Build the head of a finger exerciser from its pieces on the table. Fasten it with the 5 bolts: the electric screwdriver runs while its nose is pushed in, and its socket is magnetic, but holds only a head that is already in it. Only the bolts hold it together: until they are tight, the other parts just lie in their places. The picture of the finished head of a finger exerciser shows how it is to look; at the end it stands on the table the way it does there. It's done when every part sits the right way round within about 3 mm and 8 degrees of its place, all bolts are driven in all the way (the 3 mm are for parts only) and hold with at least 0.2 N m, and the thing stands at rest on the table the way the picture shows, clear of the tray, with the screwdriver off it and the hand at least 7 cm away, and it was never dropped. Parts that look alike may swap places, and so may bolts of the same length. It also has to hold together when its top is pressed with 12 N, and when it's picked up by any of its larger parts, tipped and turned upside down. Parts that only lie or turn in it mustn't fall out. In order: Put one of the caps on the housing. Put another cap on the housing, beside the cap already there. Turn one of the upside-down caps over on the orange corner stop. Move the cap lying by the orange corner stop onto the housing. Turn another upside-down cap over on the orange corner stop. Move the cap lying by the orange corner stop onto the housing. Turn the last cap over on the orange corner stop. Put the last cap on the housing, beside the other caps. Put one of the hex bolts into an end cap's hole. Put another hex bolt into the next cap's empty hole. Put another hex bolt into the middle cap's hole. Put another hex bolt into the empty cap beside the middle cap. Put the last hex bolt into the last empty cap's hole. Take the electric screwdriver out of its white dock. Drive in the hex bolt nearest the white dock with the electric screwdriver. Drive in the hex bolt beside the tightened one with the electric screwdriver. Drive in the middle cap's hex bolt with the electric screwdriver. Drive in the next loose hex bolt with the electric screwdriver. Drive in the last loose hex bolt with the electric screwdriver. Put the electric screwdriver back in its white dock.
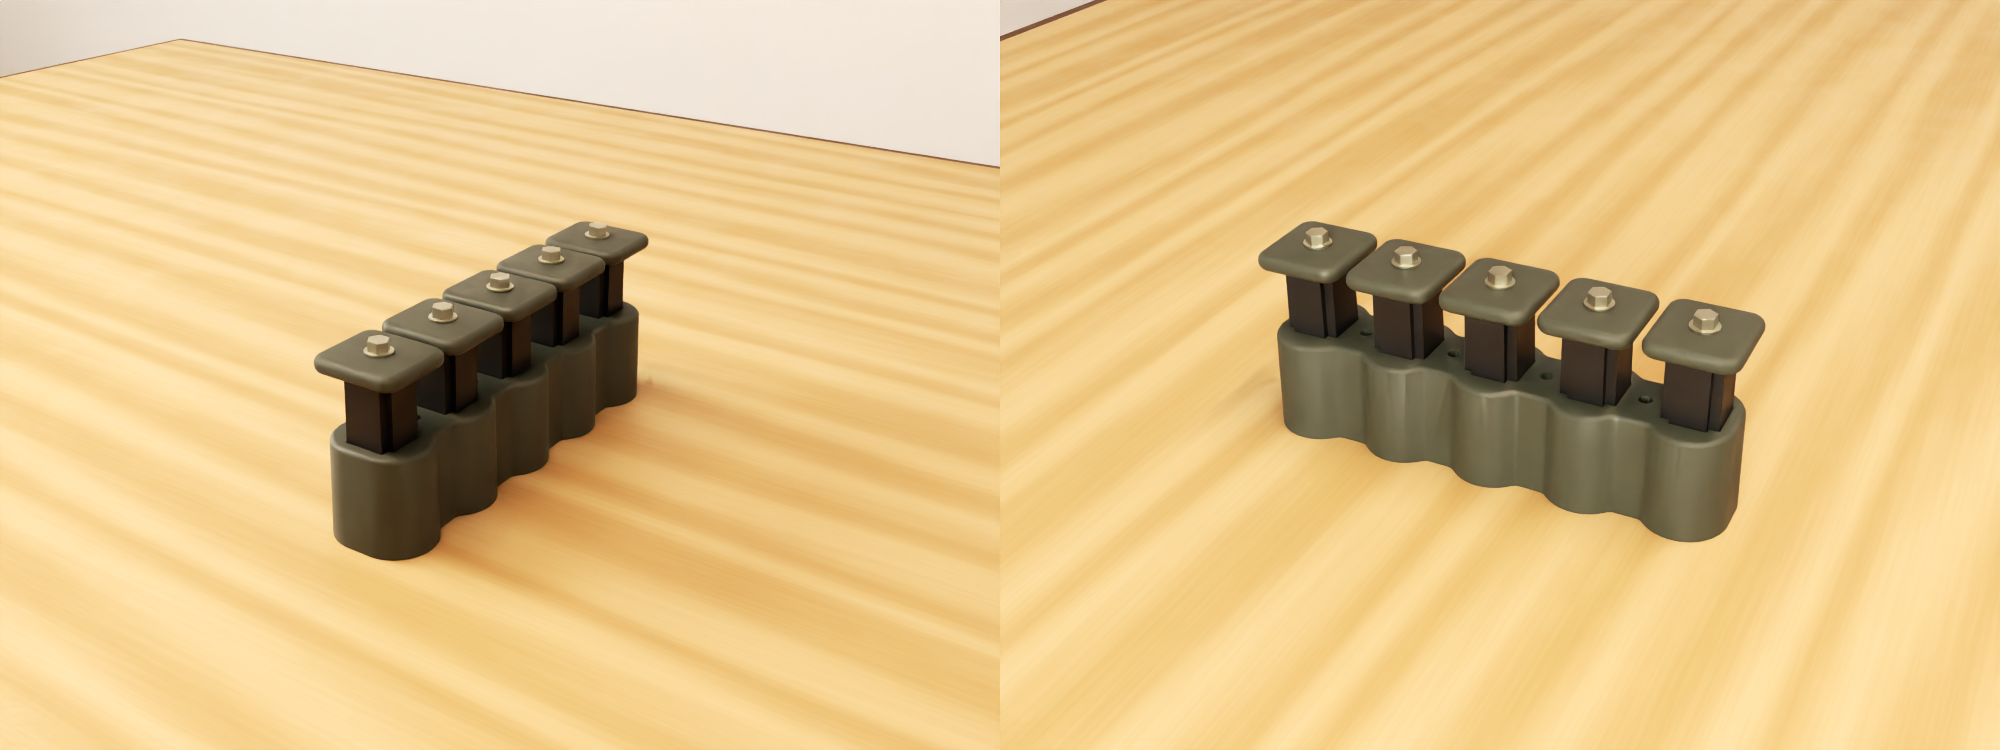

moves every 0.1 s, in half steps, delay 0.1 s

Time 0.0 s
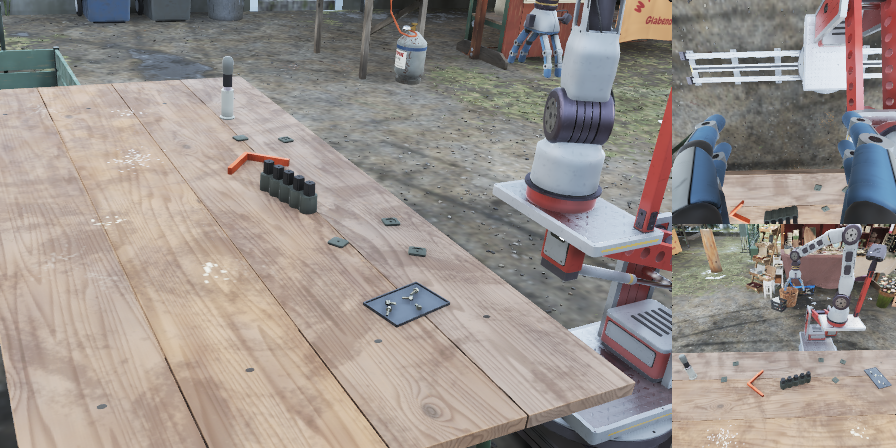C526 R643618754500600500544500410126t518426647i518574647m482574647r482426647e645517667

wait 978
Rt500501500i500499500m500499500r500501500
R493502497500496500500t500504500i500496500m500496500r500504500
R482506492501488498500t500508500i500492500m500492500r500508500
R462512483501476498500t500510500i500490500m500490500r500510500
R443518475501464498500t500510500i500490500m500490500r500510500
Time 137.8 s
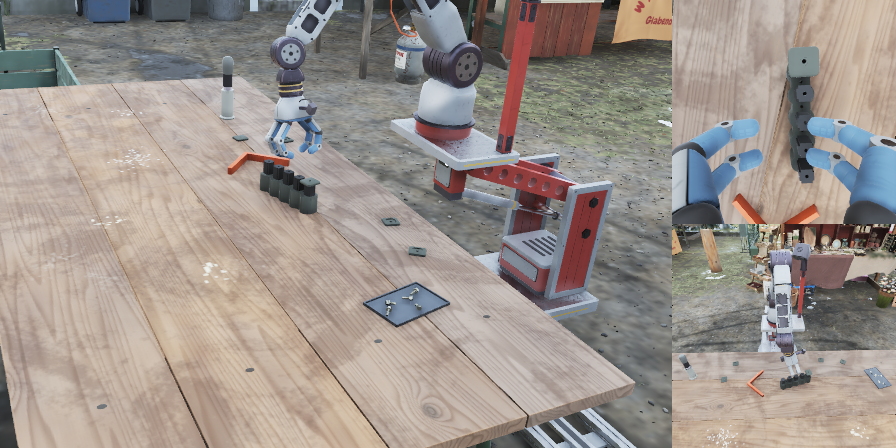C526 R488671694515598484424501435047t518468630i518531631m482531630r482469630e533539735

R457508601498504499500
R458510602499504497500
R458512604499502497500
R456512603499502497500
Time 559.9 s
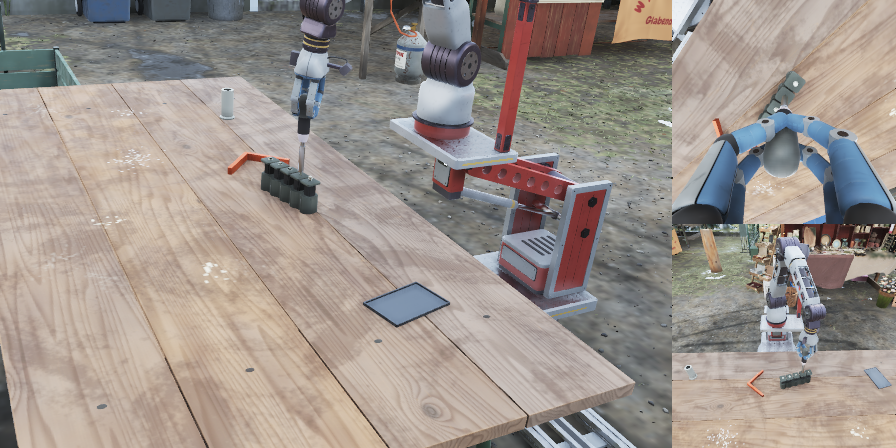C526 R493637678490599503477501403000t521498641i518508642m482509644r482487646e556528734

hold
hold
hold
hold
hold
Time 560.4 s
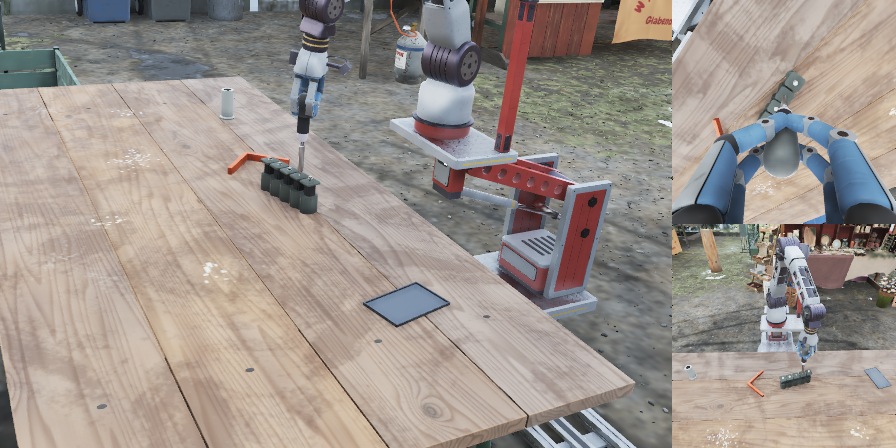C526 R492637678490599503477501403000t521498641i518508642m482509644r482487646e556528734

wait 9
R503500499
hold
hold
hold
hold
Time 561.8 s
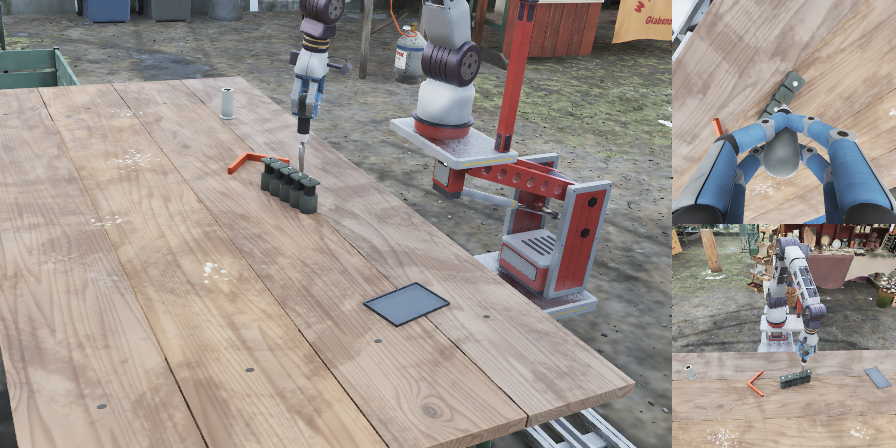C526 R493637678490599503477501403000t521498641i518508642m482509644r482487646e556528734

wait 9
R500500500
hold
R500502500
hold
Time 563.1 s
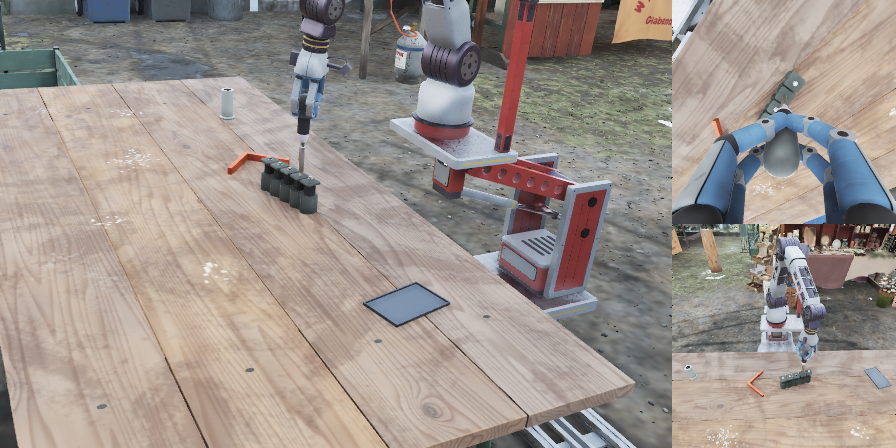C526 R493637678490599503477501403000t521498641i518508642m482509644r482487646e556528734

R500502500
hold
hold
hold
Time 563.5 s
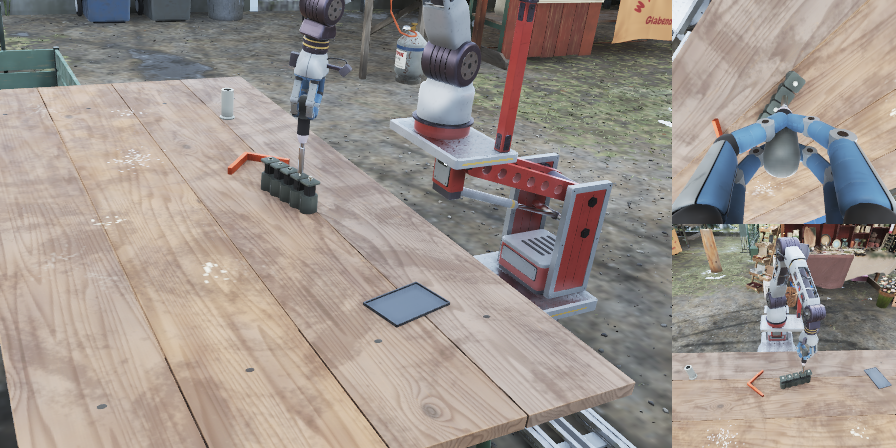C526 R493638678490599503477501403000t521498641i518508642m482509644r482487646e556528734

hold
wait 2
R500506500
R500514500
R502520501
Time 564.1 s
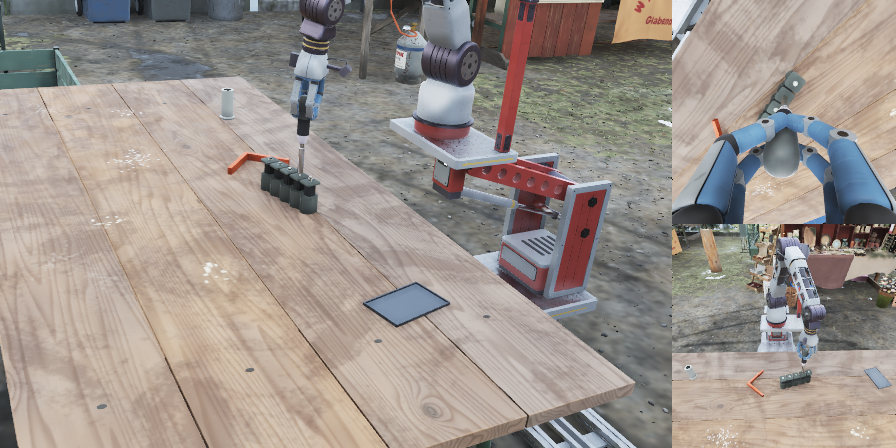C526 R493638677490599503477501403000t521498641i518508642m482509644r482487646e556528734

R502526501
R502528501
R501534503
R501538503
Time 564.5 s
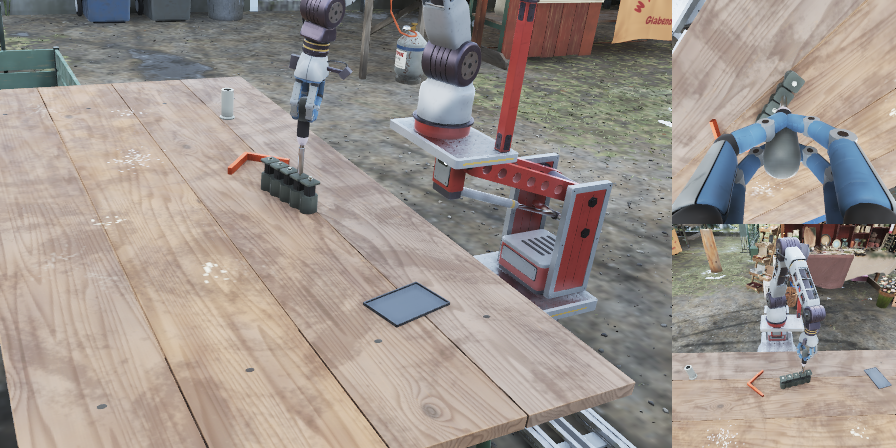C526 R493639677489599503477500403000t521498641i518508642m482509644r482487646e555528733

R501540503
R503540503
hold
hold
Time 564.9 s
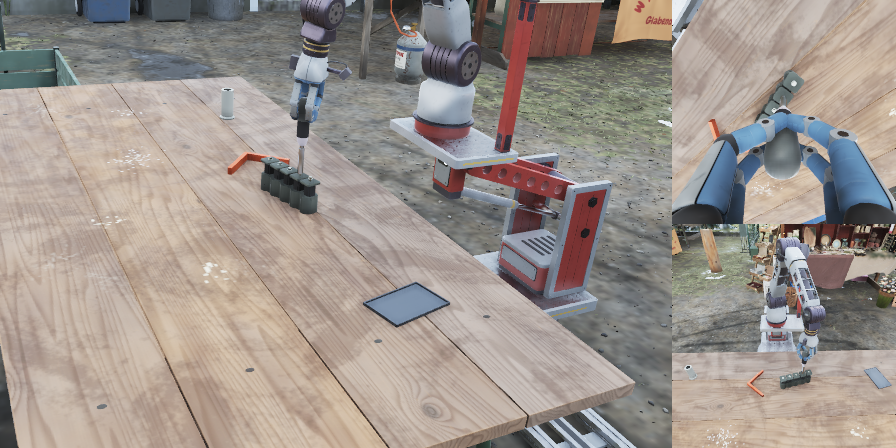C526 R493640677489599502477500403000t521498641i518508642m482509644r482487646e555528733

hold
hold
hold
hold
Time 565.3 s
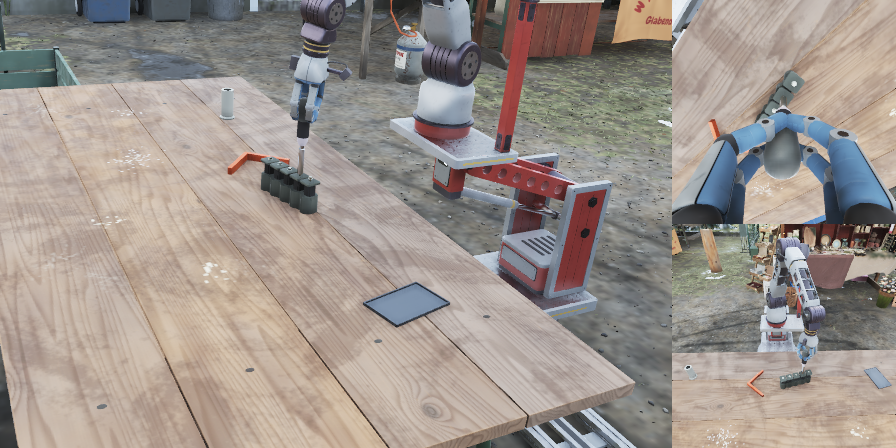C526 R493640677489599502477500403000t521498641i518508642m482509644r482487646e555528733

hold
hold
R501538503
hold
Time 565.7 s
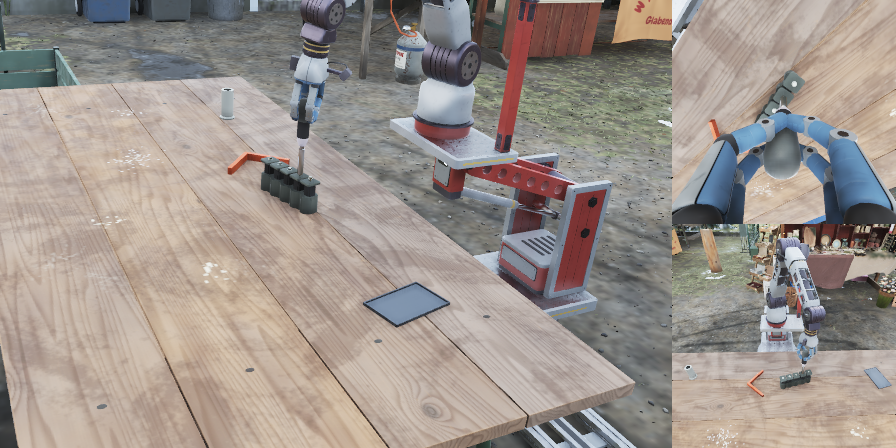C526 R493640677489599503477500403000t521498641i518508642m482509644r482487646e555528733

hold
hold
R502538505
hold
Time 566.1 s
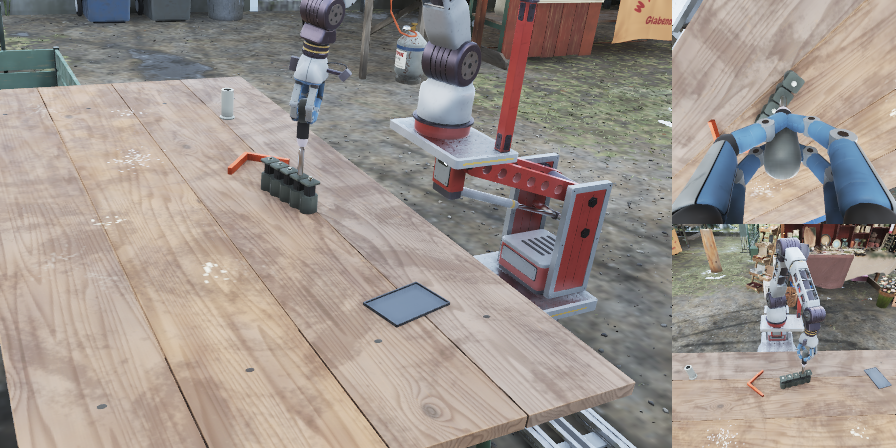C526 R493640677489599503477500403000t521498641i518508642m482509644r482487646e555529733

hold
hold
R503538503
hold
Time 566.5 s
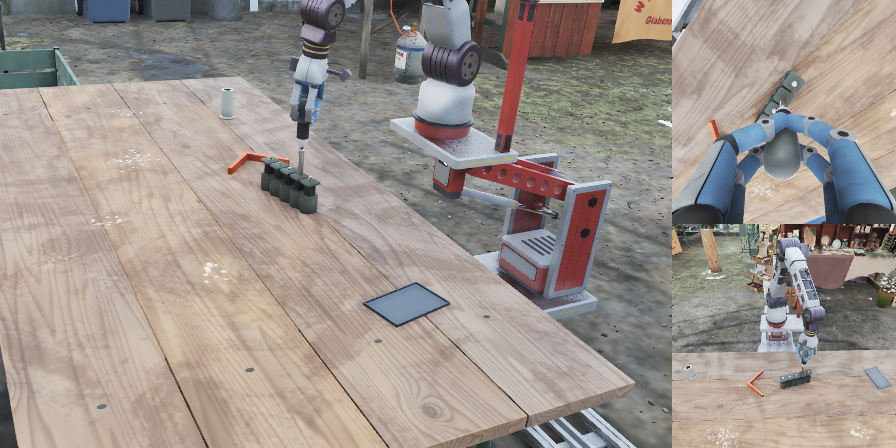C526 R493640677489599503477500403000t521498641i518508642m482509644r482487646e555529733

hold
hold
R501538503
hold
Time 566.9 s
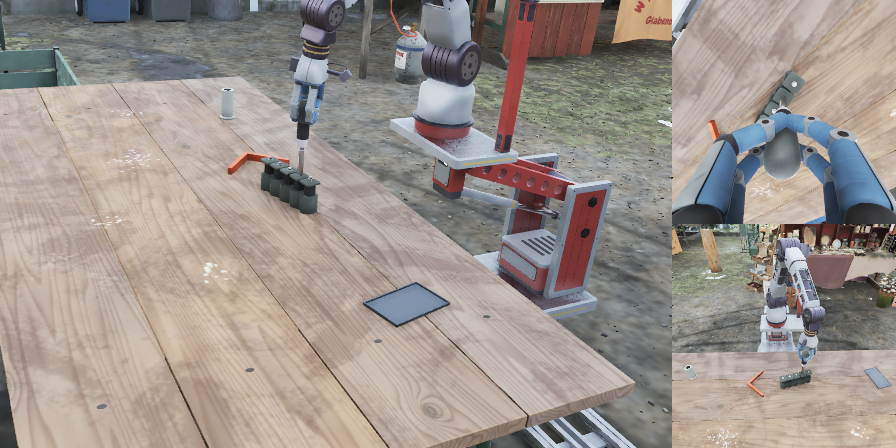C526 R493641677489599503477500403000t521498641i518508642m482509644r482487646e555529733

hold
hold
R503538503i500465477
hold
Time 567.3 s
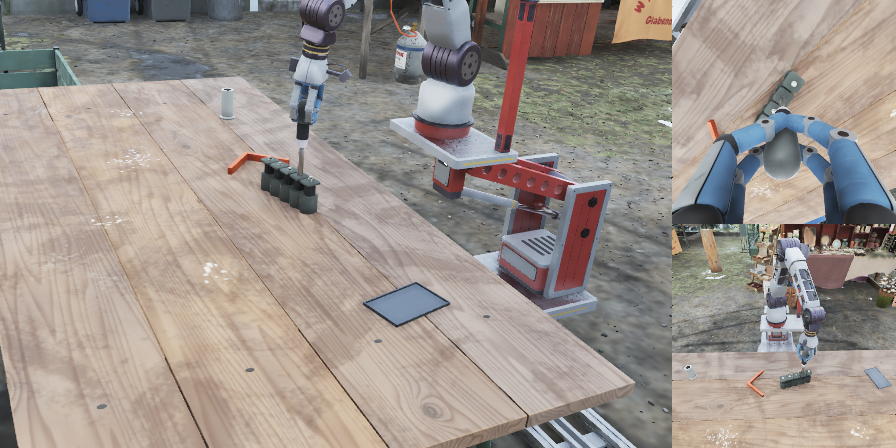C526 R492641677489599503477500403000t521498641i518508641m482509644r482487646e555529733

Rm500463474
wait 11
R503512503
R505412504
R506336501
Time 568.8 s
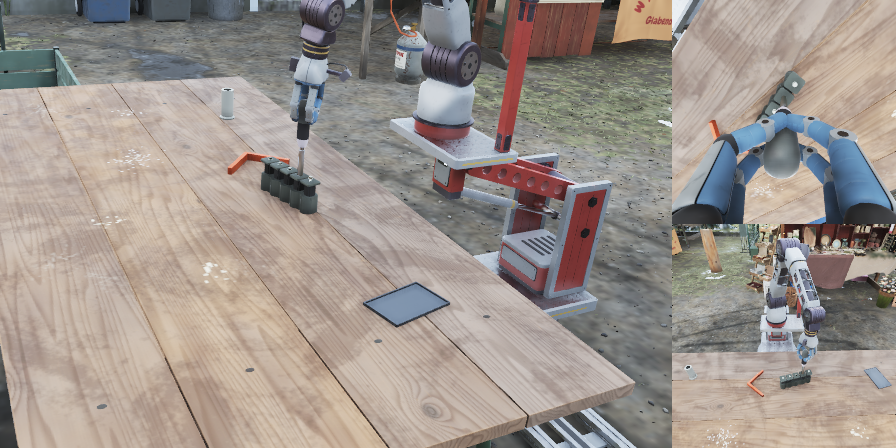C526 R493640677490599503477501403000t521498641i518508642m482509644r482487646e555529733

R510400493m500462473
R507534484502502496500
R511574476
R512530474502500496500
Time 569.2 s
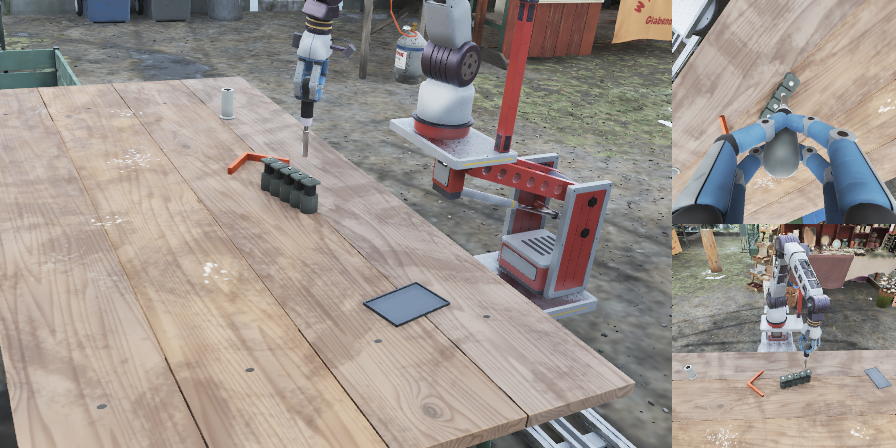C526 R495630675492600504476502403000t521498641i518508642m482509644r482486646e558527735

R511504476
R507504484501500498500
hold
hold
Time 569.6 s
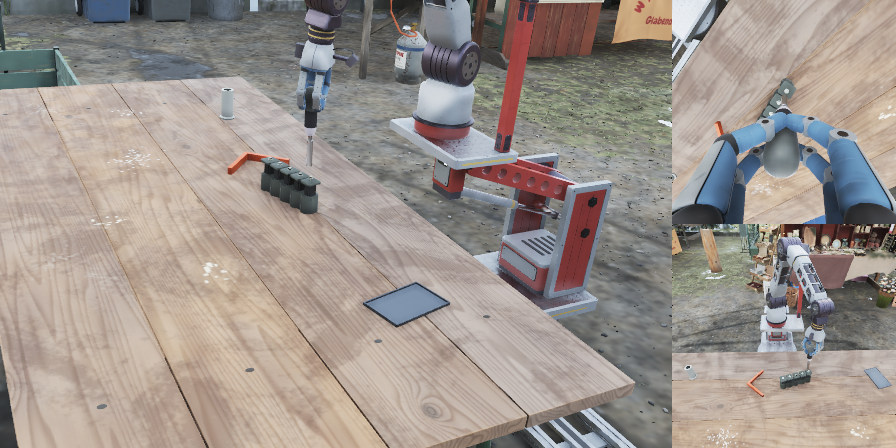C526 R497631671493600505476503403000t521498641i518508642m482509644r482486646e558528732

R500498500
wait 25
R501500498
R502504496
R504510495
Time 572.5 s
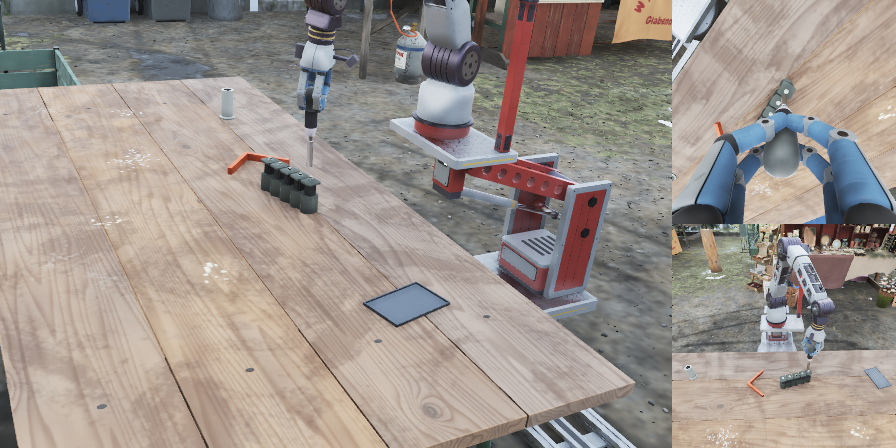C526 R497631671493600505476503403000t521498641i518508642m482509644r482486646e558528732

R506514496
R507516494
R504516495
R504516495
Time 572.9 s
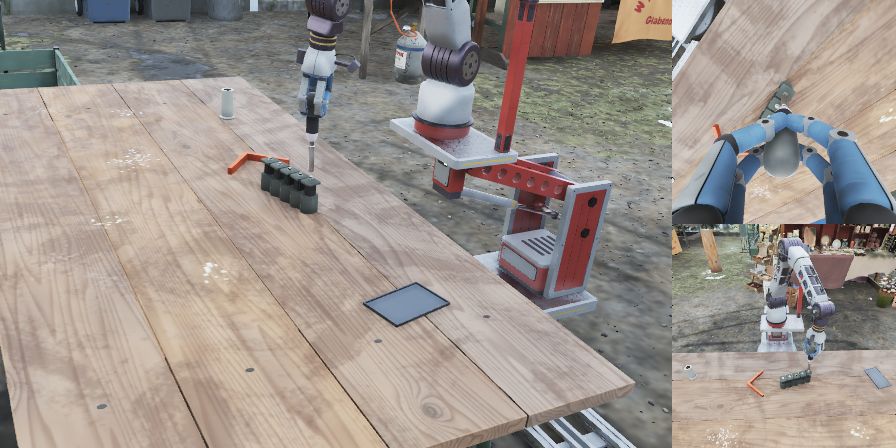C526 R498635670493600505476503403000t521498641i518508642m482509644r482486646e557529731

R503512499
R503508499
R500504500
R501504498
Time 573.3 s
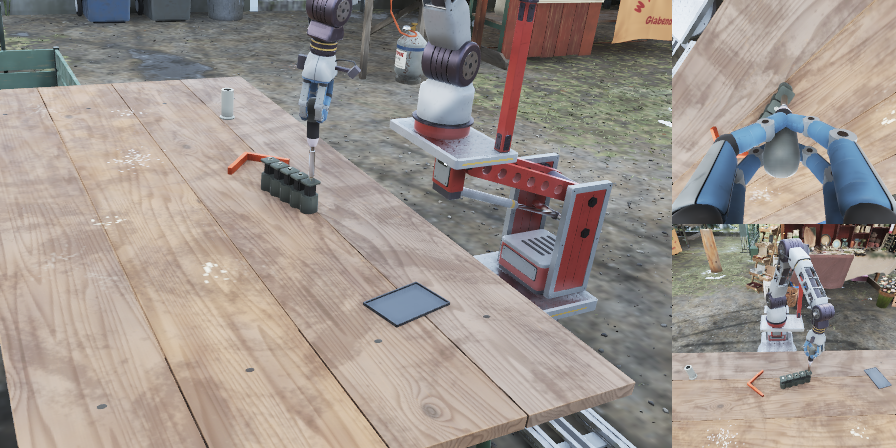C526 R498637670493600505476503403000t521498641i518508642m482509644r482486646e557529730

R500504500
R500504500
R500506500
hold
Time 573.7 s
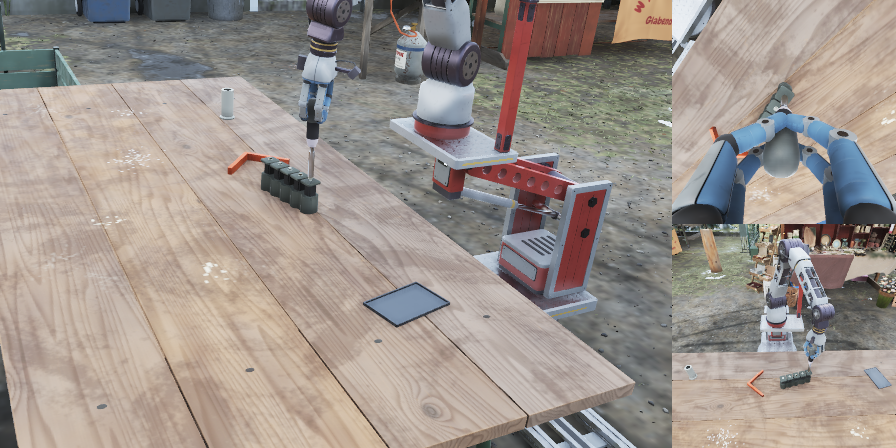C526 R498637669493600504476503403000t521498641i518508642m482509644r482486646e557529730

hold
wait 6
R502510501
R502518501
R501524503
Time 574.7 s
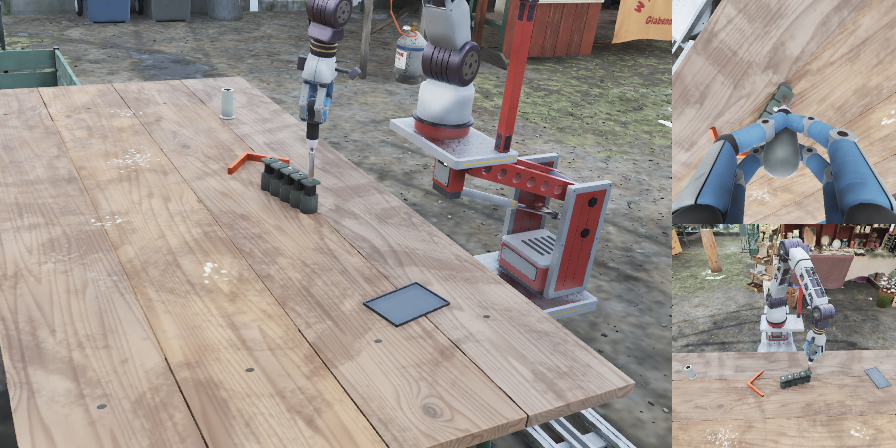C526 R498637669492600504476503403000t521498641i518508642m482509644r482486646e556529730

R501524503
R501528503m500463473
R502534501503500499500
R502536501
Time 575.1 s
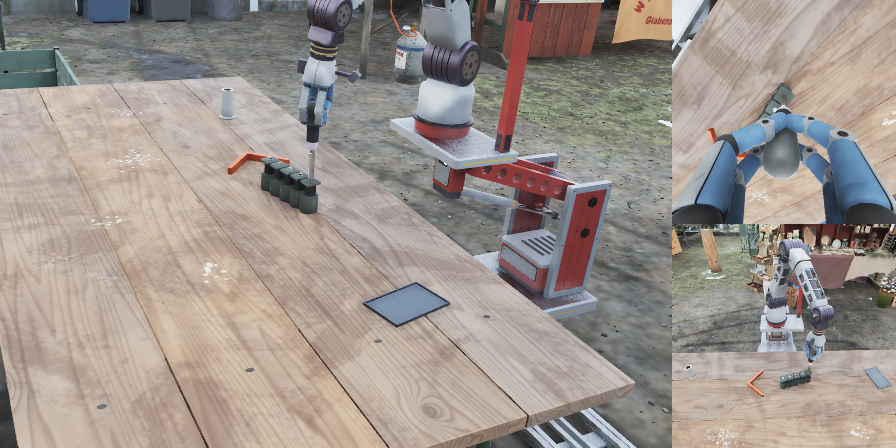C526 R498639669492600504476502403000t521498641i518507642m482509644r482486646e556530729

R501538503
R500540504
hold
hold
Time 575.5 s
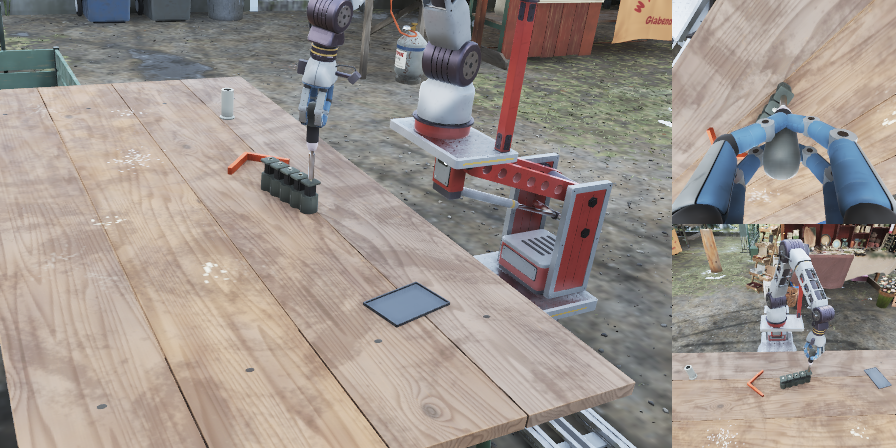C526 R498640669492600504476502403000t521498641i518507641m482509644r482487646e556530729

hold
hold
hold
hold
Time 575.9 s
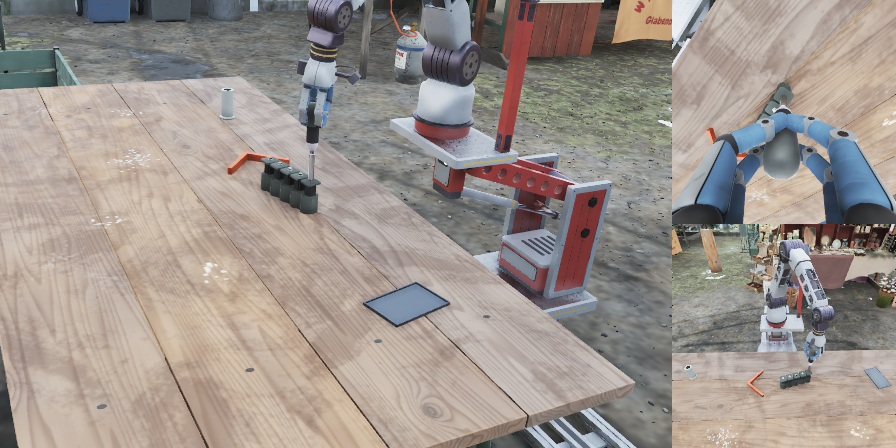C526 R498640669492600504476502403000t521498641i518507641m482509644r482487646e556530729

hold
hold
hold
hold
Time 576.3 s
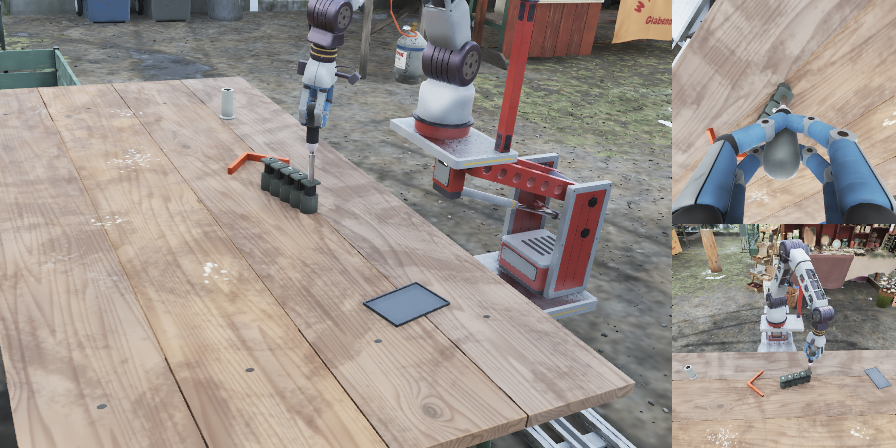C526 R498640669492600504476502403000t521498641i518507641m482509644r482487646e556530729

R503536503
hold
R501538503
hold
